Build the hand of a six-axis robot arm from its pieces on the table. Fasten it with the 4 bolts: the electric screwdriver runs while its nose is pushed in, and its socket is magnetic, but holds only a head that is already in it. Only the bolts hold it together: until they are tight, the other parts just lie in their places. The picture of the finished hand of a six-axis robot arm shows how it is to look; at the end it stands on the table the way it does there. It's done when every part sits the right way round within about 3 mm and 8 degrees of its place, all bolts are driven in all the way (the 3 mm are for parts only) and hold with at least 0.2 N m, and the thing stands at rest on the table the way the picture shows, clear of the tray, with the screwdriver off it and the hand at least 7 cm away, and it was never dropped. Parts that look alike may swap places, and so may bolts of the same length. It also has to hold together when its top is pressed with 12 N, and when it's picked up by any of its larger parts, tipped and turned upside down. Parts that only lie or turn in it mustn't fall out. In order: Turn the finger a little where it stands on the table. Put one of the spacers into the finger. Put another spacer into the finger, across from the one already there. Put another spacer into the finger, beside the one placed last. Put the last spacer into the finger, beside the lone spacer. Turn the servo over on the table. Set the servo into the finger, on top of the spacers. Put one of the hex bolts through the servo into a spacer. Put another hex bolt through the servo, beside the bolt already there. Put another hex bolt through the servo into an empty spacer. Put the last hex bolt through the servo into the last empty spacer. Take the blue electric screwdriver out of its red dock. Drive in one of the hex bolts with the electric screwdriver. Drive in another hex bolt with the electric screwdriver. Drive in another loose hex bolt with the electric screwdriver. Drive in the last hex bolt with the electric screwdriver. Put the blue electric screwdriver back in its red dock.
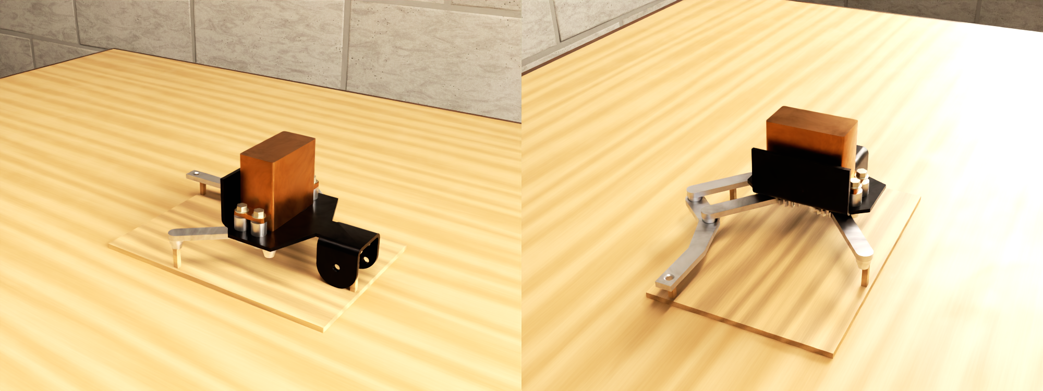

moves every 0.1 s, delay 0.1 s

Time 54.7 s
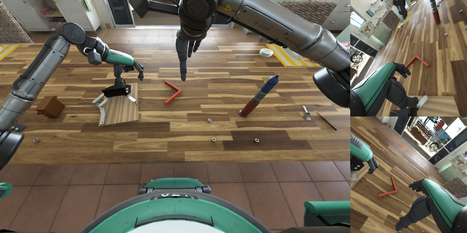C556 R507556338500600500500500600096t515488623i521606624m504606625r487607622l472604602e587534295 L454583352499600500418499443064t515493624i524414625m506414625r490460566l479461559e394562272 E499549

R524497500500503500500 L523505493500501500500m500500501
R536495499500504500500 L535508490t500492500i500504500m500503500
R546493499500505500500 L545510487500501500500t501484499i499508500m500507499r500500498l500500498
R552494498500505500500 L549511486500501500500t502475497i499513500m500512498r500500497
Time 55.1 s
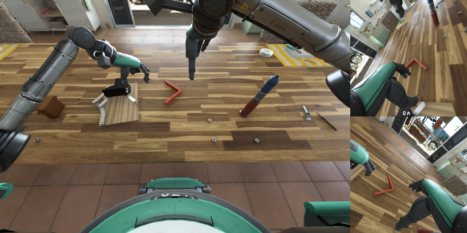C556 R515555338500600500503500600096t515488623i521606624m504606625r487607622l472604602e594533291 L463585350500600500417499444060t515490624i524416625m506415625r490460566l479461559e397564273 E499549

R553496498500505500500 L550511485500501500500t501477496i499513499m500512498r500500497l501500497
R553498499500505500500 L550511485500502500500t501480495i499514498m500513498r500500497l501499497
R553500499499505500500 L550511485t499512503i501499501m500500502r500500502l500500502
R553501499500506500500 L550512486501501500500r500500502l500500503
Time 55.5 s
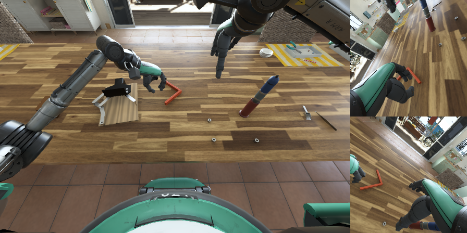C556 R536554337499600501510499599096t515488623i521606624m504606625r487607622l472604602e608533279 L482590344499600499416499445016t516462620i522432624m506431623r490460562l479461556e404569277 E499549

R553503498500506499500 L550512485501501500500t499514503i501496501m500497502l500500503
R553505499500506499500 L550511485r500500502
R552507499500505500500 L550511485500501500500t500497500i500502500
R552509499500505500500 L550512485500502500500t500493499i500503499m500502499r500499500l500500499
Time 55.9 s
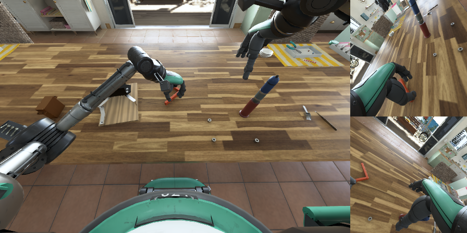C556 R558555337500600501518499598096t515488623i521606624m504606625r487607622l472604602e619532263 L503595338499600500415499447035t515478624i524429625m506428625r490460565l479461559e416573281 E499549

R552510499500505500500 L549513485t500489498i500505499m500504499r500500497l500500497
R552510499500506500500 L549512485t501489498i499505499m500505499
R551512498500506500500 L550512485501501499500t500505501i500499501m500500501r500500502l500500502
R550514498500505500500 L550512485r500500502l500500502
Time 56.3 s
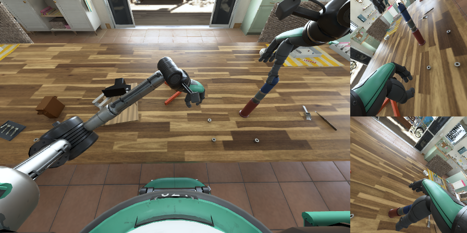C556 R579559336499600500525500597096t515488623i521606624m504606625r487607622l472604602e625530247 L523600332499600500415499448020t516467623i523434625m506432624r491460563l479461557e430576284 E499549

R550516499500505500500 L545516486500502500500l500500502
R549517499500505500500 L537521489r500500501
R549518499500506499500 L524524493
R548520499500506499500 L511522496501500499500
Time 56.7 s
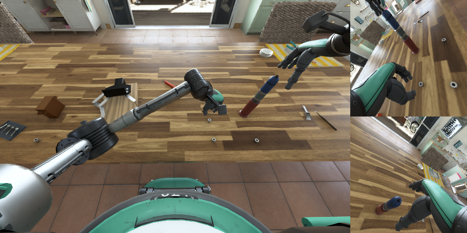C556 R599565336499600500532500595096t515488623i521606624m504606625r487607622l472604602e627527234 L541607326499600500413499450030t515476624i524431626m506431626r491460565l478461559e444578284 E499549

R546521499500505500500 L502516499
R544520499500505500500 L499509500
R538518499501504500500 L500502500
R528514499501503499500
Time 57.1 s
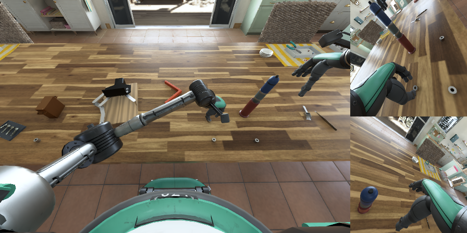C556 R619574335499600500539500592096t515488623i521606624m504606625r487607622l472604602e628525229 L544614325499600500413500450030t515476624i524431626m506431626r491460566l478461559e446580282 E499549

R517508499500502499500
R508503499
hold
hold
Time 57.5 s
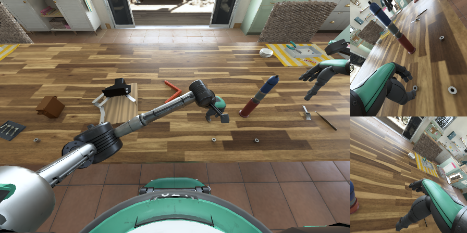C556 R627578335500600500542500591096t515488623i521606624m504606625r487607622l472604602e627524227 L544614325499600501413500450030t515476624i524431626m506431626r491460566l478461559e445580282 E499549

R499499500
hold
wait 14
L499503500
L498511499
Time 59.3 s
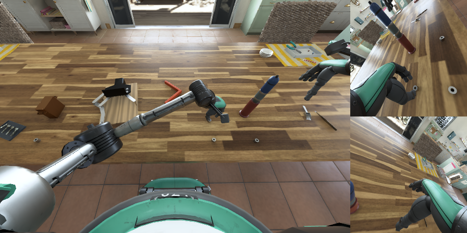C556 R627578335500600500542500591096t515488623i521606624m504606625r487607622l472604602e627524227 L544614325499600501413500450030t515476624i524431626m506431626r491460566l478461559e445580282 E499549

L497518499
L498519499
L499515500
L500508500
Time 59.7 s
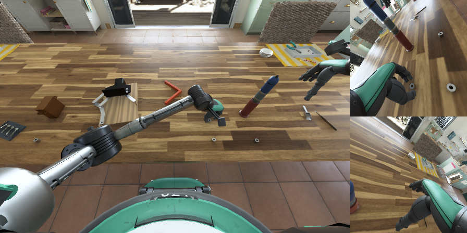C556 R627578335500600500542500591096t515488623i521606624m504606625r487607622l472604602e627524227 L543619325499600500413500450030t515476624i524431626m506431626r491460566l478461559e445581281 E499549

hold
hold
Lt500495500i500506500m500505500
hold
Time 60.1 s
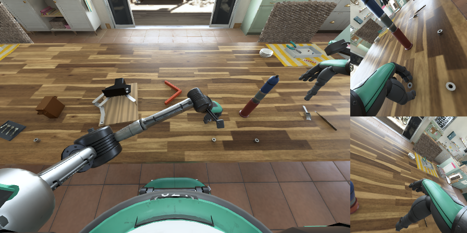C556 R627578335500600500542500591096t515488623i521606624m504606625r487607622l472604602e627524227 L543622325499600501413500450030t515476624i524431626m506431626r491460566l478461559e445582280 E499549

Lt500495500i500507500m500506500
Lt500496500i500506500m500506500
L499500500t500496500i500506500m500506500
Lt500496500i500505499m500506499
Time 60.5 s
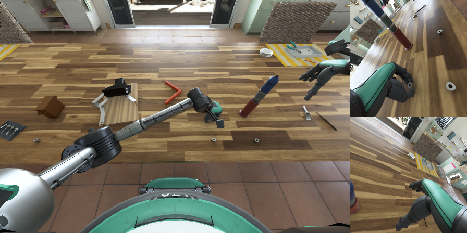C556 R627578335500600500542500591096t515488623i521606624m504606625r487607622l472604602e627524227 L543622325499600501413500450015t515469624i524440626m506439626r491460566l478461559e445582280 E499549

Lt499496500
Lt500498499m500501499
Lt500493498i499503499m500502499r500499498l500500498
Lr500500497l501500497
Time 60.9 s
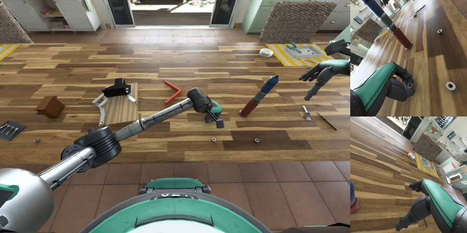C556 R627578335500600500542500591096t515488623i521606624m504606625r487607622l472604602e627524227 L543622325499600501413500450011t515468624i524443625m506442625r491460566l478461559e445582280 E499549

Lt501494498i499504499m500503499
Lr499500497l501499498
Lr499500497l500500498
Lr500500497l500500498
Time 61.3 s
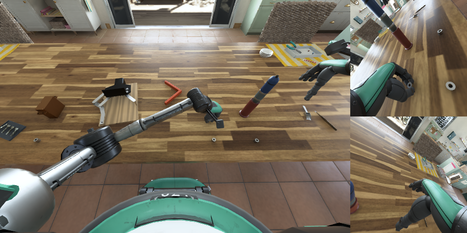C556 R627578335500600500542500591096t515488623i521606624m504606625r487607622l472604602e627524227 L543622325499600501413500450010t515467624i524443625m506442625r490460562l479460556e445582280 E499549

Lr500499497l500500498
Ll500499498
hold
Lr500499499
hold
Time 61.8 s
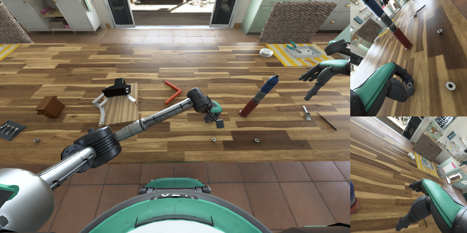C556 R627578335500600500542500591096t515488623i521606624m504606625r487607622l472604602e627524227 L543622325499600501413500450010t516467624i524444625m506442625r490458558l478459553e445582280 E499549

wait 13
Li500503499
hold
hold
L500497500
L500488500e499495505
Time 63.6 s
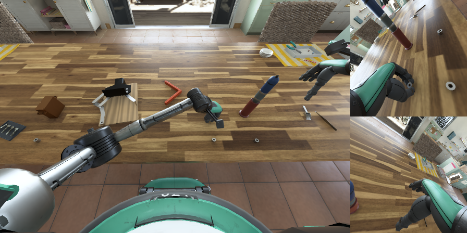C556 R627578335500600500542500591096t515488623i521606624m504606625r487607622l472604602e627524227 L543622325499600501413500450009t516467624i524444625m506442625r490458558l478459553e445582280 E499549

L497477500
L486467503500499500500m500504499
L473464507499498500500
L461466510499497500500
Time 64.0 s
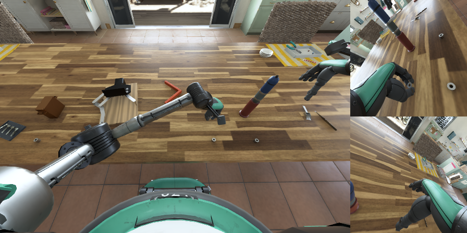C556 R627578335500600500542500591096t515488623i521606624m504606625r487607622l472604602e627524227 L541614325499600501414500450009t516467624i524444625m506442625r490458558l478459553e442580282 E499549

L454472512500496500500
L449476513500496500500
L448478513499496500500
L448481513499496500500
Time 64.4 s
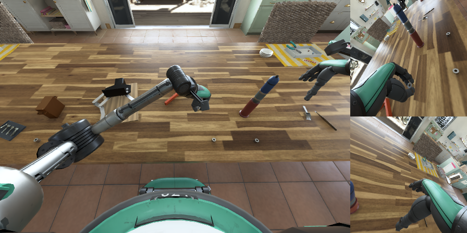C556 R627578335500600500542500591096t515488623i521606624m504606625r487607622l472604602e627524227 L524602330500600501416500445009t516467624i524444625m506442626r490458558l478459553e430577283 E499549

L447483513500496501500
L447484514500496501500
L447485514500496500500m500503498e465487491
L447487514499496500500
